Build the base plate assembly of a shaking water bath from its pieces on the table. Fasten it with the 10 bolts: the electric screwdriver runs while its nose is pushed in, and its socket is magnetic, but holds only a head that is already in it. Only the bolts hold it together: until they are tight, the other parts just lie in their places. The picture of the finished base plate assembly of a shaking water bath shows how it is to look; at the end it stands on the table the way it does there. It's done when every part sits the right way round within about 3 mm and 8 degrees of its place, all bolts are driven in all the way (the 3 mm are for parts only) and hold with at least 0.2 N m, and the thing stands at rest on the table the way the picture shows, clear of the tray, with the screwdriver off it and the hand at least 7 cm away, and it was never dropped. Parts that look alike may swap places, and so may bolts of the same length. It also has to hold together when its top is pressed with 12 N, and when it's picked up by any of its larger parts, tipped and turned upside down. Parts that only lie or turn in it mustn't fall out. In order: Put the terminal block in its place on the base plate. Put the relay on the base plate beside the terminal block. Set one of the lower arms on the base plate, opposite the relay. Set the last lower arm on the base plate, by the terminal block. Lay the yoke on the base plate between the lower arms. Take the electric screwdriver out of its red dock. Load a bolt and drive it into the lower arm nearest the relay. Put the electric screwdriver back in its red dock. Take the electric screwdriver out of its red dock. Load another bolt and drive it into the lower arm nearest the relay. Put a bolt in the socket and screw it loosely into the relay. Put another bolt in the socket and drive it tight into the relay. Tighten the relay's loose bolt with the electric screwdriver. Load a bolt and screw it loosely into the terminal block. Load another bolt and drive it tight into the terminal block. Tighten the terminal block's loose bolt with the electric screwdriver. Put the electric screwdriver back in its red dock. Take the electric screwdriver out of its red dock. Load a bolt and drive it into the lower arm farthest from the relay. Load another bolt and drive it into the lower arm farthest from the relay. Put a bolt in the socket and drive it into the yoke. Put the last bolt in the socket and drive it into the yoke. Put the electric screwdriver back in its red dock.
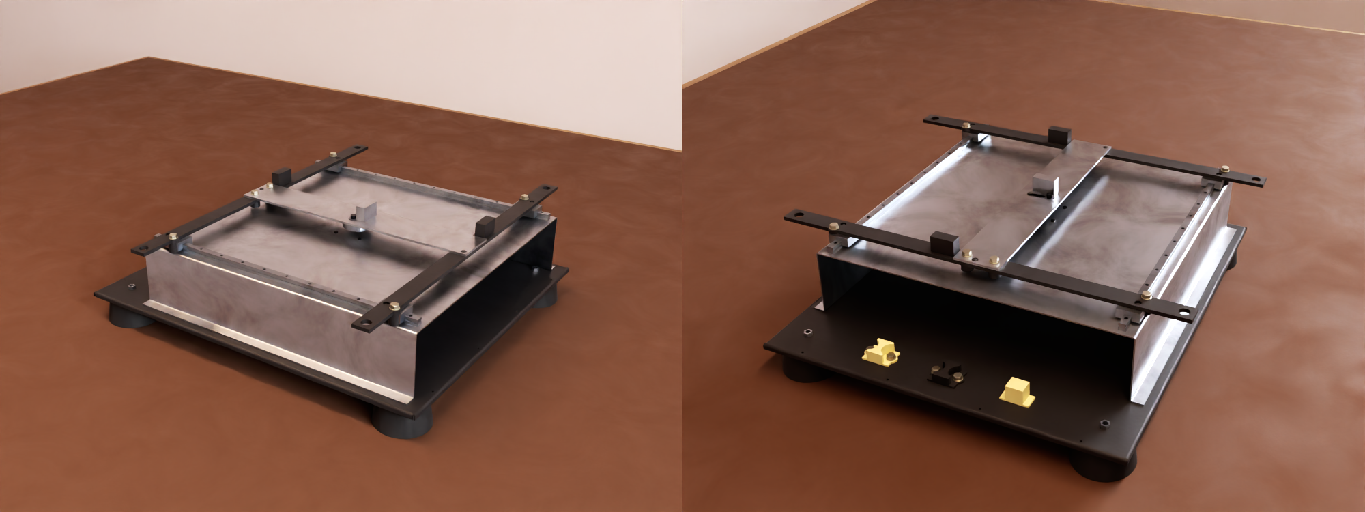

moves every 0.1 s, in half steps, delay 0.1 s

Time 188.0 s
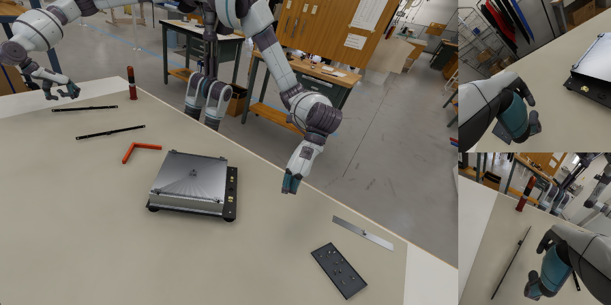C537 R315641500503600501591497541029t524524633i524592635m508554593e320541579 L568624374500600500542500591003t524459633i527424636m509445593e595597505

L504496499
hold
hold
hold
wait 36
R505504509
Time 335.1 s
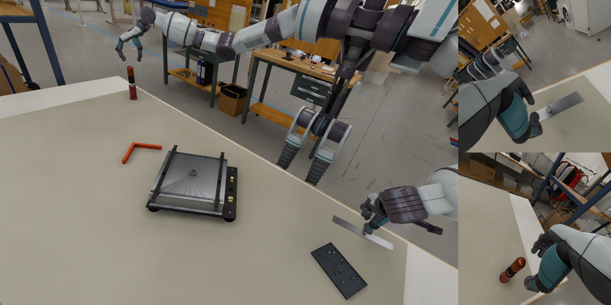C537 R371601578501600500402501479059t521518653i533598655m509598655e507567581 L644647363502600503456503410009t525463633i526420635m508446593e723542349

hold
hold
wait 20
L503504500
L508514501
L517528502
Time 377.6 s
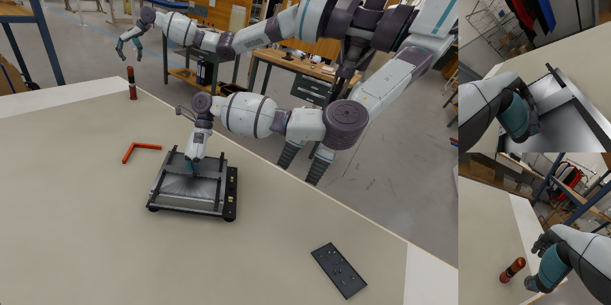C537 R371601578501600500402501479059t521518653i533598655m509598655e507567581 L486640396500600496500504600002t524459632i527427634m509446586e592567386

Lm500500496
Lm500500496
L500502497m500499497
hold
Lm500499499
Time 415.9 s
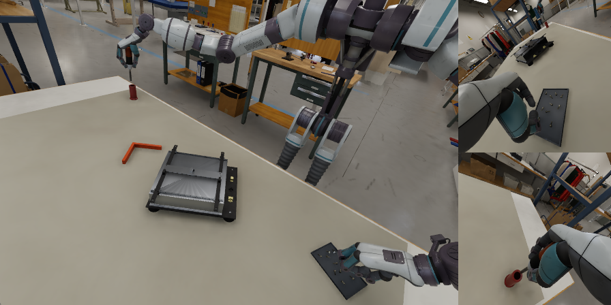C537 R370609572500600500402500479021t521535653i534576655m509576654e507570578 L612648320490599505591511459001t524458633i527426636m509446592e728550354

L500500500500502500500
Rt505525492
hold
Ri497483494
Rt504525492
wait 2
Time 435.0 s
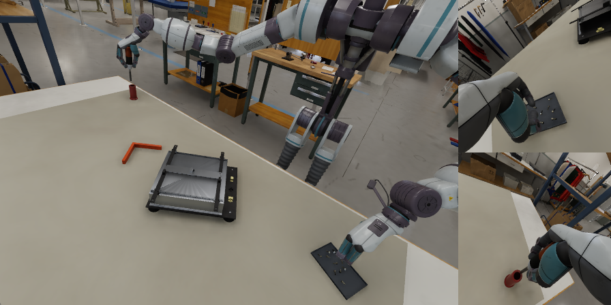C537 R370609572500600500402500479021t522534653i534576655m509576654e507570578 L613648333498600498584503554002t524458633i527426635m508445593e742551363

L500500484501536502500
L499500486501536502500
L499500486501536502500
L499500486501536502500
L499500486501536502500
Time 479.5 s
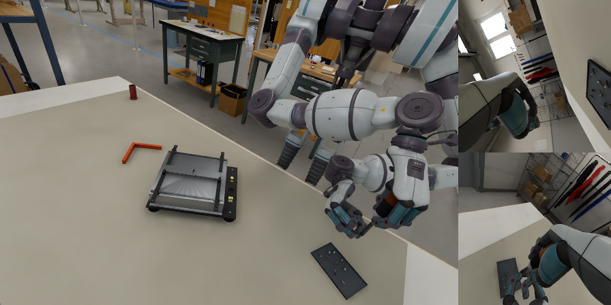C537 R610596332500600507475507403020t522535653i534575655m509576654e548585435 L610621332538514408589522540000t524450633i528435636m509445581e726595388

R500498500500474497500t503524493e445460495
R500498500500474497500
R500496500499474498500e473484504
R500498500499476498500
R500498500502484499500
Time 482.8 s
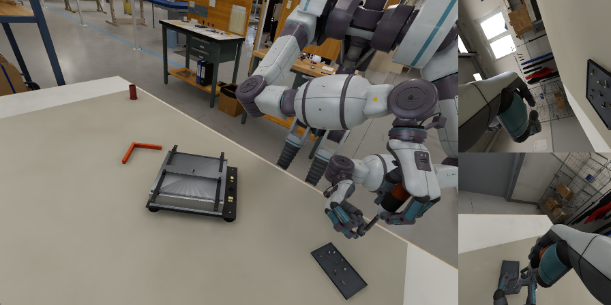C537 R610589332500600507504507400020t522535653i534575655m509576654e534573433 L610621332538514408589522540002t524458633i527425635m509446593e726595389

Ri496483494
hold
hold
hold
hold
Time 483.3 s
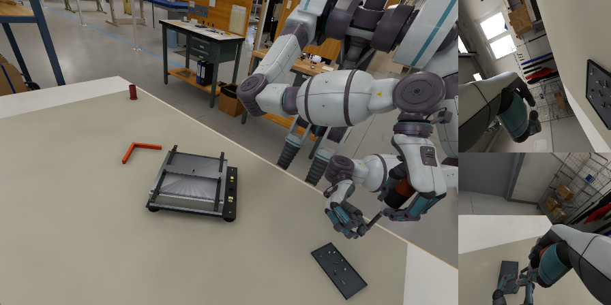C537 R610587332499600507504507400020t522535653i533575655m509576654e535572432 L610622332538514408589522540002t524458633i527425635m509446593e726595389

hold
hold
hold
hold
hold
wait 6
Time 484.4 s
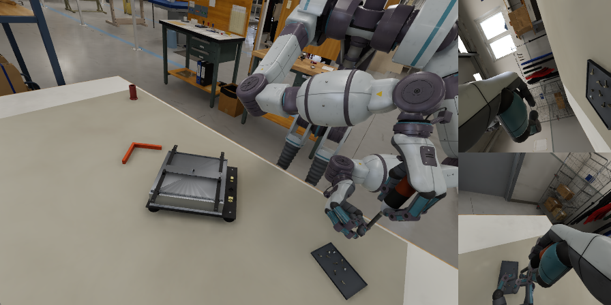C537 R610587332499600507504507400020t522535653i533575655m509576654e535572432 L610622332538514408589522540002t524458633i527425635m509446593e726595389

hold
hold
hold
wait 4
R500496500
R500486500 L500510500
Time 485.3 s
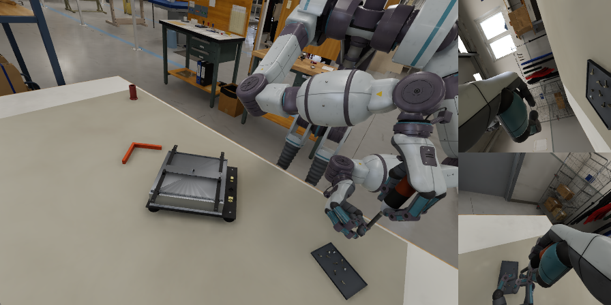C537 R610587332499600507504507400020t522535653i533575655m509576654e535572432 L610622332538514408589522540002t524458633i527425635m509446593e726595389

R497472503 L500520500503504497500
R482464507 L500520497509512492500
R462466513 L501514494513522487500
R434486523500498500500e447494533 L502510493516526485500
R411508530 L502508493519526482500
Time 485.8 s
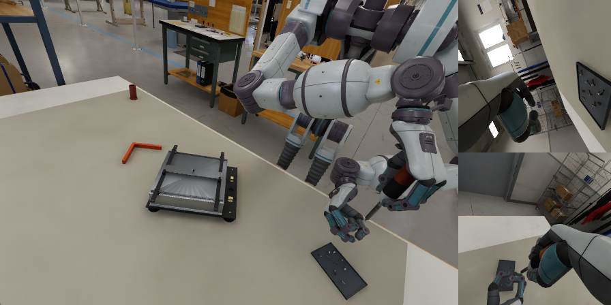C537 R605580334499600507504507400020t522535653i533575655m509576654e532570432 L610626331529518406594513531002t524458633i527425635m509446593e729591387

R400520535500498500500 L501508494519528482500
R402524535502498499500i498483494 L501508494520528484500
R404524534502496499500 L502508493520528484500
R405524532 L504508492519528485500
R404524531500498500500e444502571 L502510493519528485500
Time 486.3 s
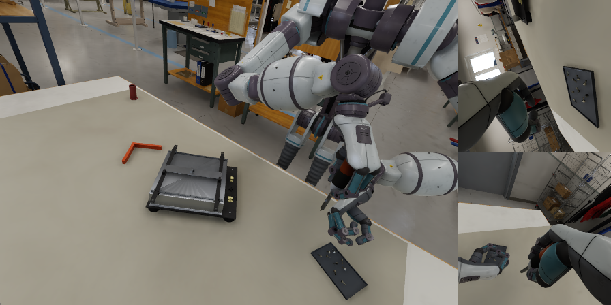C537 R578586343499600507507507400020t522535653i535575655m509576654e515573449 L609629329508531405600493507002t524458633i527425635m509446593e739575378

R401524531500498500500 L501510492519528482500
R401524531 L500510490519528482500
R403526532502498499500 L500510490520526484500
R403522532 L500508490520526484500
R403522532501498502500 L501506489520528484500
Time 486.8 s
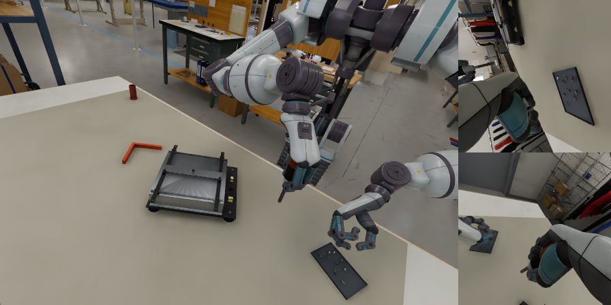C537 R551593352499600507509507401020t522535653i535575655m509576654e501574469 L609632327491547412595478479002t524458633i527425635m509446593e744559370

R403522532500496500500 L501508489520528484500
R403524532e466488569 L498510488519528482500
R402526535500498500500 L498510488521526481500
R405526535 L498508488522526482500
R415528532500498500500 L498508488520526484500
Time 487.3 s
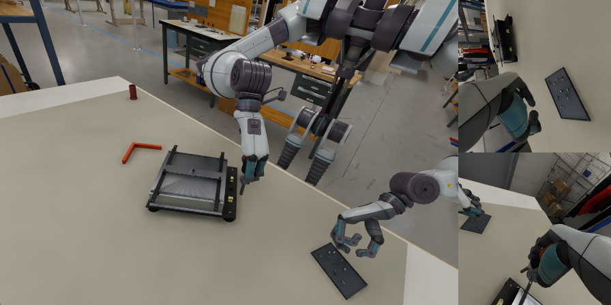C537 R525600361499600507512507401020t522535653i535575655m509576654e492572488 L608636325480563425582469452002t524458633i527425635m509446593e742545361

R429526526 L500508487519526482500
R455530518 L500510487519526482500
R482534509 L497510487519526482500
R498528501 L497510487519528482500e459482469
R502514499 L496510488521528481500
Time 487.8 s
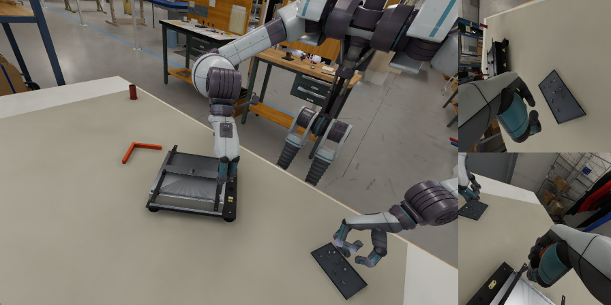C537 R512608367499600507512507401020t522535653i535575655m509576654e489572499 L608638323475576441564467431002t524458633i527425635m509446593e734535353

R502504499 L494510487521528481500
R500498500 L494510489519528482500
L495510491519526482500
L494510492521526481500
L493510488519528482500
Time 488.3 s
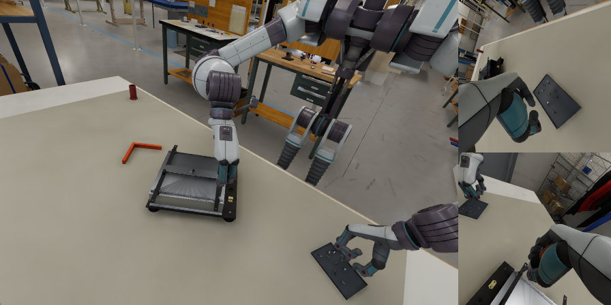C537 R512611366499600507512507401020t522535653i535575655m509576654e490573499 L607642321475590464536474410002t524458633i527425635m509446593e723536347

L493512488518528481500
L494512489518528481500
L492510491518528481500e420510477
L493510488518526481500
L493510488518526481500
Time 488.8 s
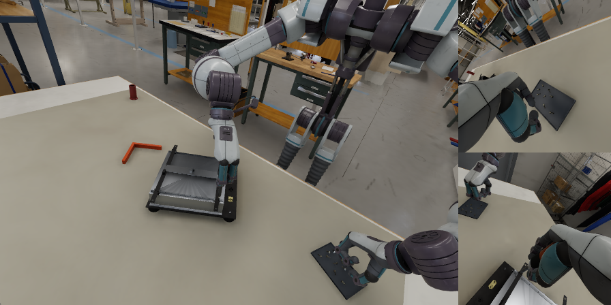C537 R512611366499600507512507401020t522535653i535575655m509576654e490573499 L606645319484598486508487401002t524458633i527425635m509446593e705540341

L495514491517528479500
L492514491517528479500
L492510491515524483500
L495510494512518486500
L497506497507512489500
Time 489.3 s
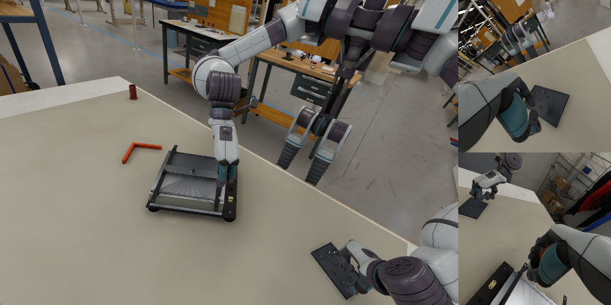C537 R512611366499600507512507401020t522535653i535575655m509576654e490573499 L605648317497600504483503401002t524458633i527425635m509446593e683545338

hold
hold
hold
Rt504524492
hold
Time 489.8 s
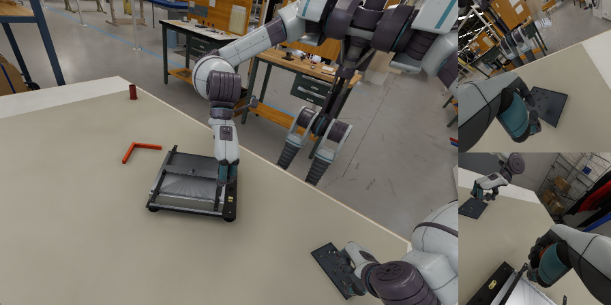C537 R512611366499600507512507401020t522535653i535575655m509576654e490573499 L605648317501600506480506402002t524458633i527425635m509446593e678546338

Ri496483493
hold
hold
hold
hold
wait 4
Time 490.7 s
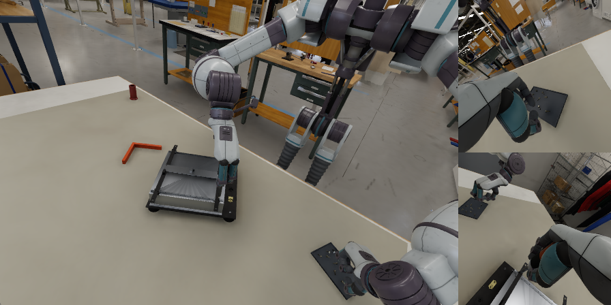C537 R512611366499600507512507401020t522535653i535575655m509576654e490573499 L605648317501600506480506402002t524458633i527425635m509446593e678546338

hold
R501502502
R501506502
R501508502
R502506499498500501500
R502504499
R500502500i496483494
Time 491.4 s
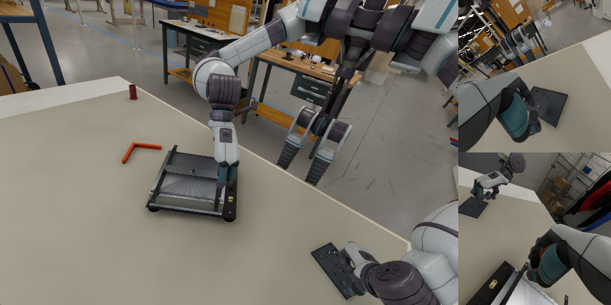C537 R512613367499600506512506401020t522535653i535575655m509576654e490573500 L605648317501600506480506402002t524458633i527425635m509446593e678546338

R500502500
R500502500
R500502500
R500502500
R500502500
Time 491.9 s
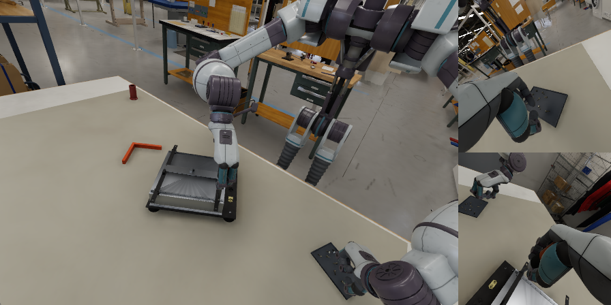C537 R512614366498600506512506401020t522535653i534575655m509576654e491574500 L605648317501600506480506402002t524458633i527425635m509446593e678546338

R500502500
R501502502
hold
R500502500
hold
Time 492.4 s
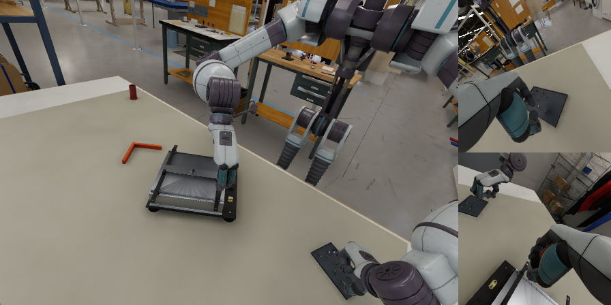C537 R512615367498600506512506401020t522535653i534575655m509576654e491574500 L605648317501600505480506402002t524458633i527425635m509446593e678546338

R500498500
hold
hold
hold
hold
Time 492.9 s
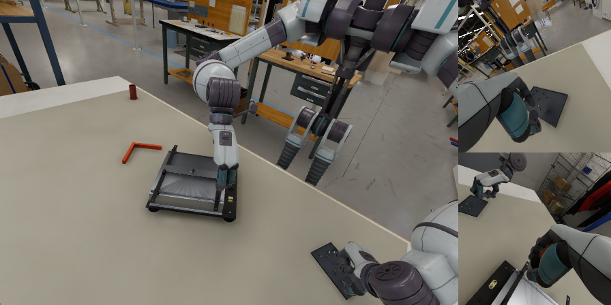C537 R512615366498600506512506401020t522535653i534575655m509576654e491574500 L605648317501600506480506402002t524458633i527425635m509446593e678546338

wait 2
R501498502
R504498505
R502500506
R496500501t503523493
R495500497
R497500493
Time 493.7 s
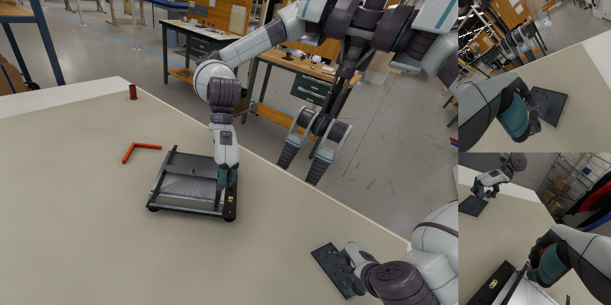C537 R512615367498600506512506401020t522535653i534575655m509576654e491574501 L605648317501600505480506402002t524458633i527425635m509446593e678546338

R502500493
R507500497
R507500502
R502500506499498498500
R498502507
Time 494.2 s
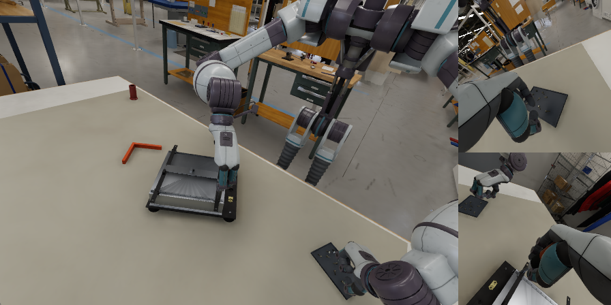C537 R512615366498600506512506401020t522535653i534575655m509576654e491574499 L605648317501600506480506402002t524458633i527425635m509446593e678546338

R494502502
R496502498
R499502496
R501502494
R505500496
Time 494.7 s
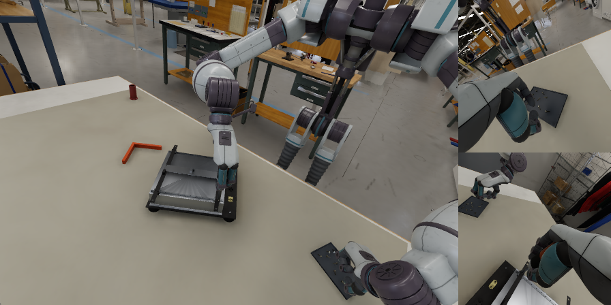C537 R512615366499600506513506401020t522535653i534575655m509576654e491574500 L605648317501600505480506402002t524458633i527425635m509446593e678546338

R506500501i497484494
R503500503
R498500504
R497500503
R497500500
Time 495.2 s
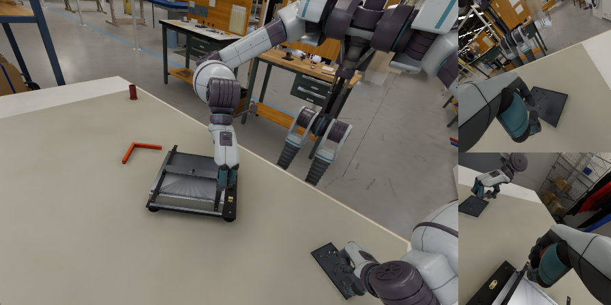C537 R512615366499600506513506401020t522535653i534575655m509576654e491575500 L605648317501600506480506402002t524458633i527425635m509446593e678546338

R499500496
R501500494
R503500497
R503500500
hold
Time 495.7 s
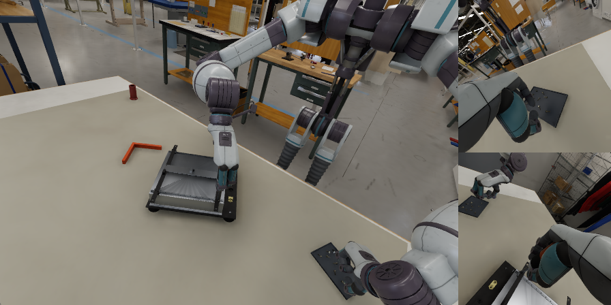C537 R512615366499600506513506401020t522535653i534574655m509576654e491575500 L605648317501600505480506402002t524458633i527425635m509446593e678546338

R498500501
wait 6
R500502500
R500504500
hold
R500506500
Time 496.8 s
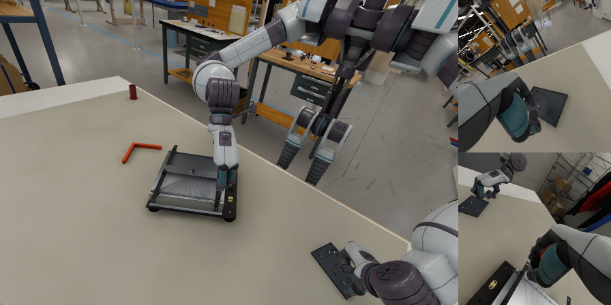C537 R512615366499600506513506401020t522535653i534574655m509576654e491575500 L605648317501600505480506402002t524458633i527425635m509446593e678546338

hold
R502508499
hold
R501506502
hold
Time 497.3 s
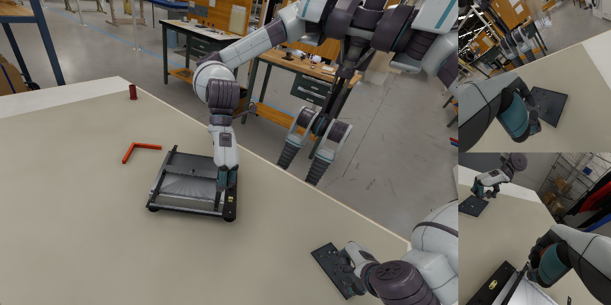C537 R512616366499600506513506401020t522535653i534574655m509576654e491575500 L605648317501600505480506402002t524458633i527425635m509446593e678546338

hold
R500506500
hold
R500506500
hold
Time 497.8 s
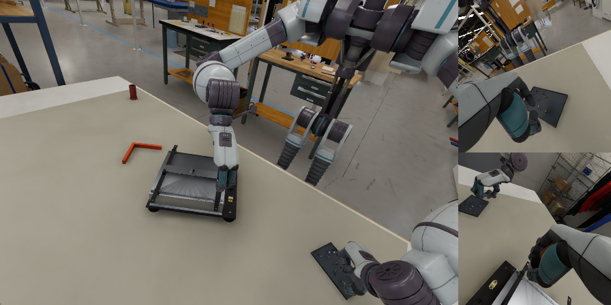C537 R512616366499600506513506401020t522535653i534574655m509576654e491575500 L605648317501600505480506402002t524458633i527425635m509446593e678546338

R500508500
hold
hold
hold
hold
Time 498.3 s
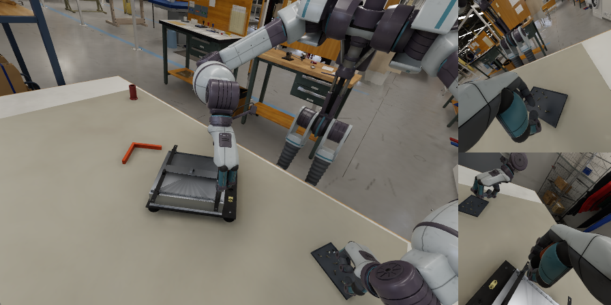C537 R512616366499600506513506401020t522535653i534574655m509576654e491575500 L605648317501600505480506402002t524458633i527425635m509446593e678546338

hold
hold
R500506500
hold
R500508500
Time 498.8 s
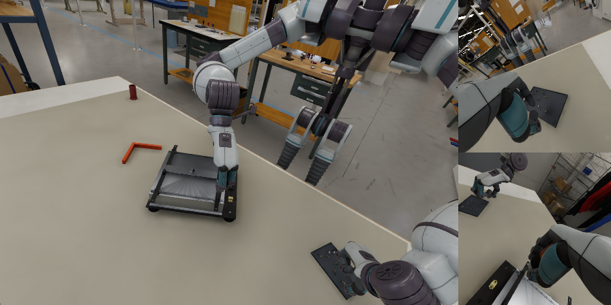C537 R512616366499600506513506401020t522535653i534574655m509576654e491575500 L605648317501600505480506402002t524458633i527425635m509446593e678546338

hold
R498506501
hold
hold
R500506500
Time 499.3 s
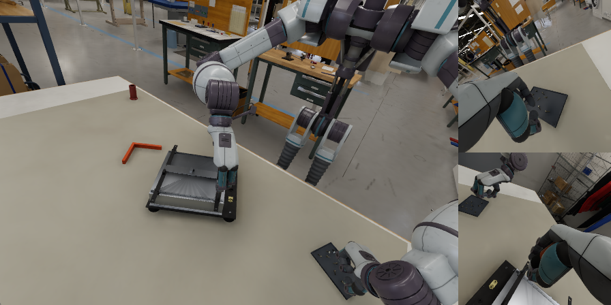C537 R512616366499600506513506401020t522535653i534574655m509576654e491575500 L605648317501600505480506402002t524458633i527425635m509446593e678546338

R500508500
hold
hold
hold
hold
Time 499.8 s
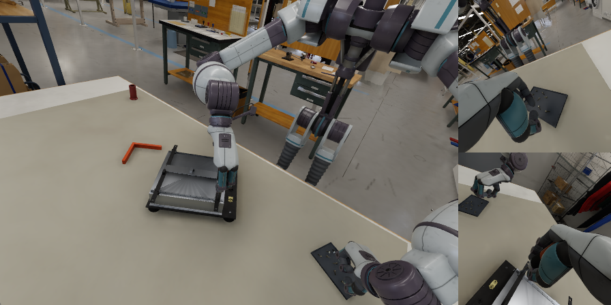C537 R512617366499600506513506401020t522535653i534574655m509576654e491575500 L605648317501600505480506402002t524458633i527425635m509446593e678546338

hold
R497506500t512524493i497487495m499490496
R497508500t511524493
Rm499491497
hold
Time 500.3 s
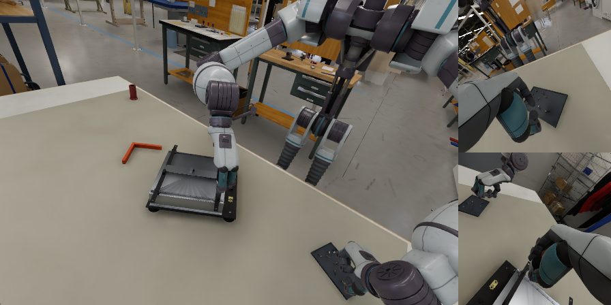C537 R512617366499600506514506401019t518535652i534571654m509577654e491575500 L605648317501600505480506402002t524458633i527425635m509446593e678546338

Rt512524493
hold
hold
Rt506524492
hold
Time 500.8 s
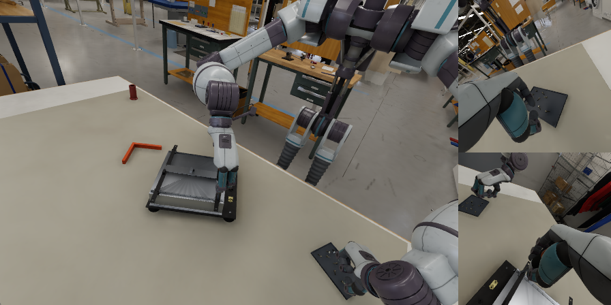C537 R512617366499600506513506401019t522535653i534572654m508576654e491575500 L605648317501600505480506402002t524458633i527425635m509446593e678546338

hold
hold
hold
hold
Rt505524493
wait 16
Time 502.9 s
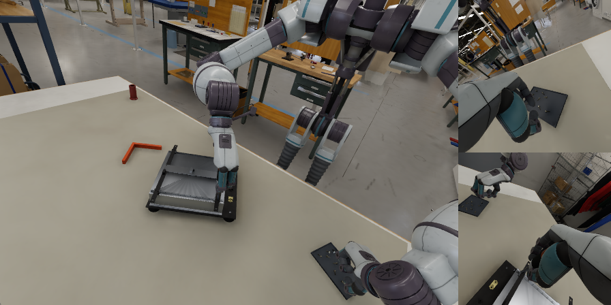C537 R512617366499600506513506401019t522535653i534572654m508576654e492575500 L605648317501600505480506402002t524458633i527425635m509446593e678546338

hold
Rt504524493
hold
Ri498488496
hold
R497506500
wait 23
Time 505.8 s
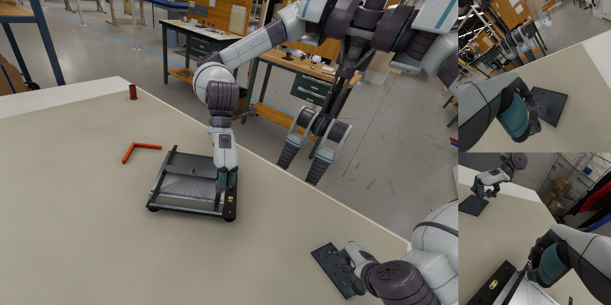C537 R512617366499600506513506401019t522535653i534572654m508576654e491575500 L605648317501600505480506402002t524458633i527425635m509446593e678546338

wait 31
Rm500491496
hold
hold
hold
Ri497489496
hold
hold
hold
Re511516501
Rt503524492e529538497
Re540554496
Re548558492
Re552556491
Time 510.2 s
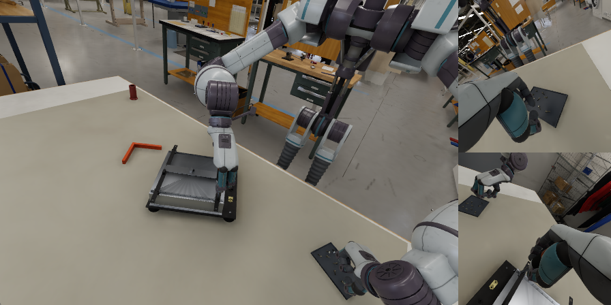C537 R512617366500600506513506401019t522535653i534572654m508576654e497582500 L605648317501600505480506402002t524458633i527425635m509446593e678546338

Re554554487
Re557554485
Re542540489
hold
Rt510525493i498491497
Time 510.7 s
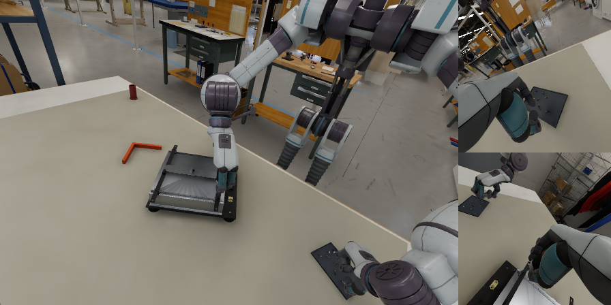C537 R512617366500600506514506401018t517535652i533571654m509577654e510595496 L605648317501600505480506402002t524458633i527425635m509446593e678546338

Ri498492497
Ri498490496
hold
hold
hold
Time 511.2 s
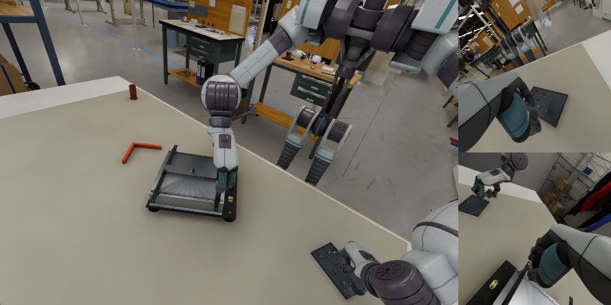C537 R512617366499600506513506401019t521535652i534573654m509576654e510595496 L605648317501600505480506402002t524458633i527425635m509446593e678546338

R497504500
R497500500
R497494500
R497488500
R497480503498502501500
R492464512498504501500t505524493i497488496
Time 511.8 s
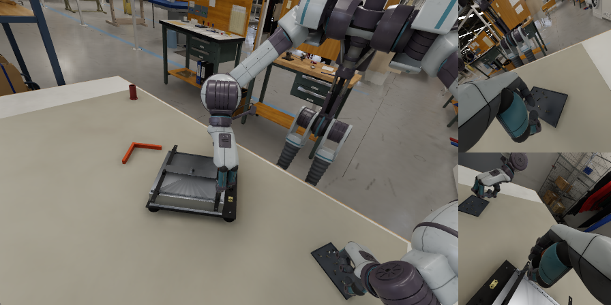C537 R512616367499600506513506401019t522536652i534573654m509577654e510595496 L605648317501600506480506402002t524458633i527425635m509446593e678546338

R483454527500506500500
R470458552502512499500
R458458569500516500500
R449454574500518500500
R446454577502518499500
